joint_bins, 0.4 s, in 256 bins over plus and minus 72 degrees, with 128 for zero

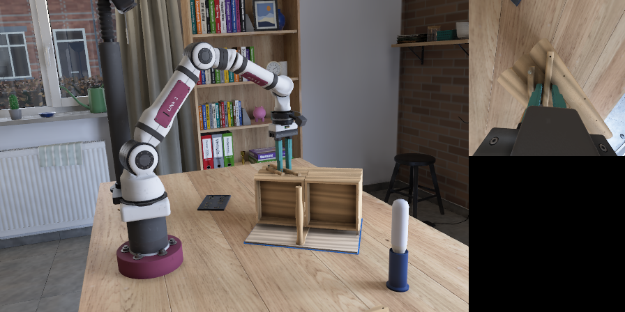R joints -16 33 85 -20 73 -108, 434 121 180, 0 0 -100, 97 23 0, 20. Camera -18 -1036 523, 24 94 -23, 96 -26 -6

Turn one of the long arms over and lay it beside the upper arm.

127 126 126 126 133 130 65
